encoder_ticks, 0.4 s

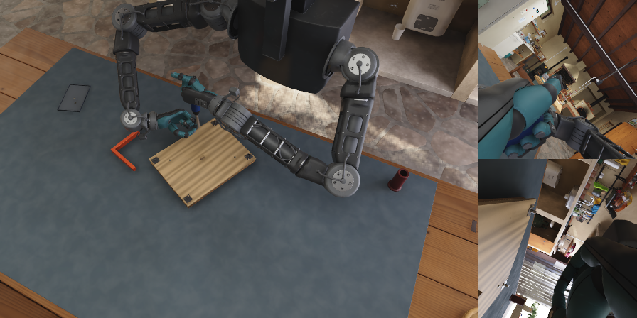R joints 60 68 -92 103 -26 83 -17, 318 -170 130, 0 98 -20, -100 1 3, 0, tips 17 39 105, 20 50 107, 7 44 67, -10 41 60. L joints 52 22 -75 122 84 -12 65, 259 -212 352, -67 -74 7, -74 67 -5, 0, tips 55 -100 78, 22 -33 65, 5 -33 68, -11 -30 65. Torso joints 312. Base. Camera 894 384 1172, -46 -29 -84, -54 84 0
2725,2817,999,3223,1753,2995,1853,0,17,39,105,20,50,107,7,44,67,-10,41,60,2634,2302,1191,3432,3000,1910,2791,0,55,-100,78,22,-33,65,5,-33,68,-11,-30,65,312,0,0,2048

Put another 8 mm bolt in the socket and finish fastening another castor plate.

2726,2815,1000,3220,1754,2997,1853,0,18,41,105,20,49,106,7,44,67,-10,41,60,2638,2303,1192,3432,2997,1906,2795,0,55,-100,78,22,-35,62,5,-37,63,-11,-33,61,312,-22,-3,2015
